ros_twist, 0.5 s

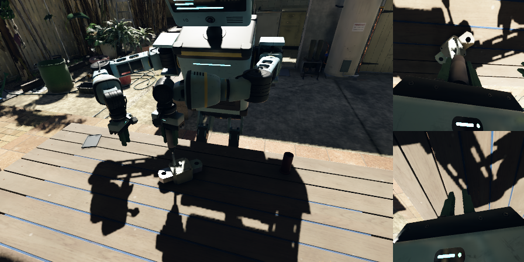R 451 -330 121, 0 0 -100, 100 1 0, 18. L 498 -82 202, 0 0 -100, -17 -98 0, 33. Base. Camera 1108 221 690, -79 -26 -55, -28 96 -4

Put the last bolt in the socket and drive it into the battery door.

right_twist: {linear: {x: 0.000, y: 0.000, z: 0.000}, angular: {x: 0.00, y: 0.00, z: 0.00}}
right_gripper: {position: 0.018}
left_twist: {linear: {x: 0.002, y: -0.002, z: -0.005}, angular: {x: 0.00, y: 0.00, z: 0.00}}
left_gripper: {position: 0.000}
cmd_vel: {linear: {x: 0.000, y: 0.000}, angular: {z: 0.000}}
